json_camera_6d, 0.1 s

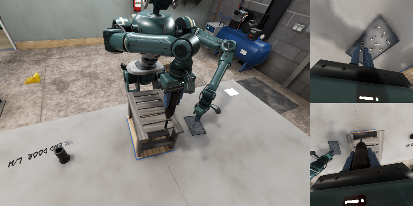R 62 -2 545, -11 72 69, -90 22 -37, 37. L 277 105 953, -10 72 68, -73 42 -55, 12. Base. Camera 735, 10 -72 -69
{"right": {"position": [0.062, -0.002, 0.545], "rotation": [0.415, 0.659, -0.627, -0.904, 0.217, -0.369], "gripper": 0.037}, "left": {"position": [0.277, 0.105, 0.953], "rotation": [0.680, 0.551, -0.484, -0.726, 0.417, -0.546], "gripper": 0.012}, "base": [0.000, 0.000, 0.000]}

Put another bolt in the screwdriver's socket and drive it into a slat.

{"right": {"position": [0.061, -0.005, 0.545], "rotation": [0.416, 0.657, -0.628, -0.904, 0.220, -0.368], "gripper": 0.000}, "left": {"position": [0.277, 0.104, 0.953], "rotation": [0.680, 0.551, -0.483, -0.726, 0.417, -0.546], "gripper": 0.012}, "base": [0.000, 0.000, 0.000]}
